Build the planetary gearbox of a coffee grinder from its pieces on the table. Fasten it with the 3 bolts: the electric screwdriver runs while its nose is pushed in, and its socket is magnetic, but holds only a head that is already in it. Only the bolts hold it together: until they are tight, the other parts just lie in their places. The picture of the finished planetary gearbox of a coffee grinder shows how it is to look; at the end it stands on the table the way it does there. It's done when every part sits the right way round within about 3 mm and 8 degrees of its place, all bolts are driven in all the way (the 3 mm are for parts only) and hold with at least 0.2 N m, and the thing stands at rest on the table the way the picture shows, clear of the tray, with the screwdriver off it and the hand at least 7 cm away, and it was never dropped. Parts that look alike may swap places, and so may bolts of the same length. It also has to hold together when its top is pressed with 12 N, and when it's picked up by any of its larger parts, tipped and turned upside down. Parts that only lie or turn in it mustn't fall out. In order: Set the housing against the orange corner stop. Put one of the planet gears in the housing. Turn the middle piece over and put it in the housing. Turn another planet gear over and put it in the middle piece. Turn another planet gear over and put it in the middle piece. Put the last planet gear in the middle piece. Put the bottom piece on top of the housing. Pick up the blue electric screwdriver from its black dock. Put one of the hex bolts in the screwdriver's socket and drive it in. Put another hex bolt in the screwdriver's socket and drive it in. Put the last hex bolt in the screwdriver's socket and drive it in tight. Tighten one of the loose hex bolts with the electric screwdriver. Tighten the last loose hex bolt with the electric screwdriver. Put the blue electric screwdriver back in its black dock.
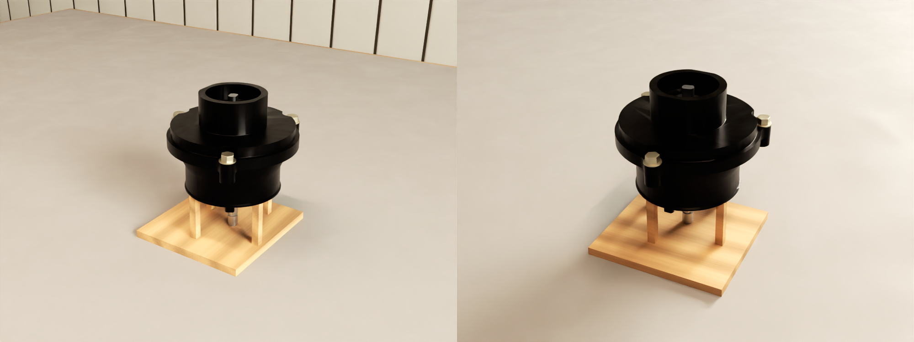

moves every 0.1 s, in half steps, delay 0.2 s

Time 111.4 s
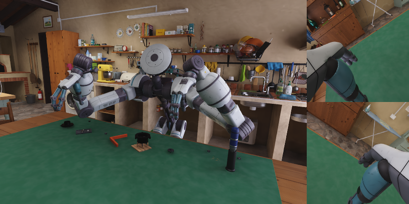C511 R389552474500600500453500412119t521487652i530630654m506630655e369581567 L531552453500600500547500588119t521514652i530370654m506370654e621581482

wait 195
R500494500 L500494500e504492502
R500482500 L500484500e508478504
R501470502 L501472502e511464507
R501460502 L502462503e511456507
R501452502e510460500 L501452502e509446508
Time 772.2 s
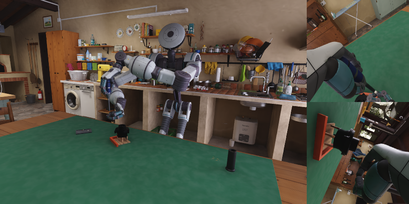C511 R422592545440520423577490437000t525549633i528567635m509556579e390551704 L421545545498600502548499587027t521466653i533419654m509419654e544523545

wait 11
L502502503498500501500
L502506503
L502508506496500501500
L502506503
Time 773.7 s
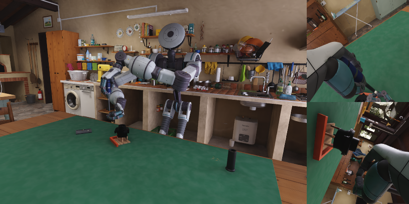C511 R421592545440520423577490437000t525549633i528567635m509556579e390551704 L421545545497600502548500587027t521466653i533419654m509419654e545524545

L505508504497500502500e506500498
L504508502
L501508502498500501500
L500510500
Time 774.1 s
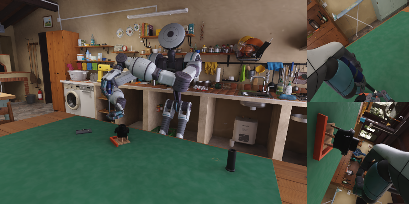C511 R422592545440520423577490437000t525549633i528567635m509556579e390551704 L422547546497600500548502587027t521466653i533419654m509419654e546525545

L500508500
L502508499
L502508499
L500508500
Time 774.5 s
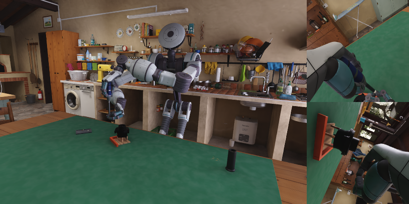C511 R422592545440520423577490437000t525549633i528567635m509556579e390551704 L422550546496600499548503587027t521466653i533419654m509419654e547526545

L500508500
L500508500
L502506499
L502504499
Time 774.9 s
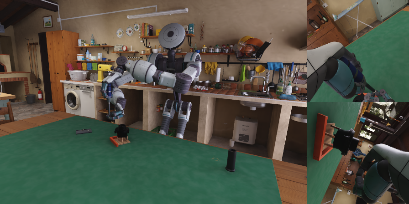C511 R422592544440520423577490437000t525549633i528567635m509556579e390551704 L422552546496600499548503587027t521466653i533419654m509419654e547527545

L502502499
L502502499
L500500497
hold
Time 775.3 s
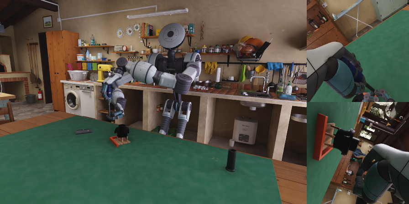C511 R422592545440520423577490437000t525549633i528567635m509556579e390551704 L422554546496600499548503587027t521466653i533419654m509419654e547528545

L500500500
hold
L500500500i498513497
R500498500 L500496500
